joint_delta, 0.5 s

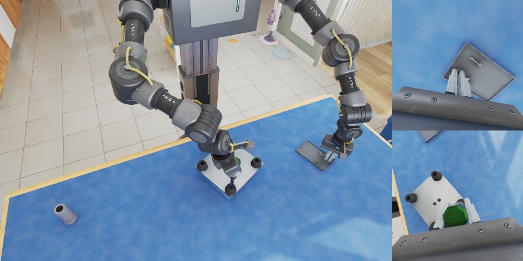R joints 76 21 -95 71 -56 7 51, 596 -96 209, 2 42 -91, 100 -3 0, 32. L joints 62 23 -114 35 -49 10 -117, 572 387 17, 0 0 -100, -75 -66 0, 4. Torso joints 898. Base. Camera 981 -349 929, -63 18 -75, 31 95 -2

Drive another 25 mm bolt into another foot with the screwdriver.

R522509493533496502528468 L537563532637476445532501 T498 B500500500
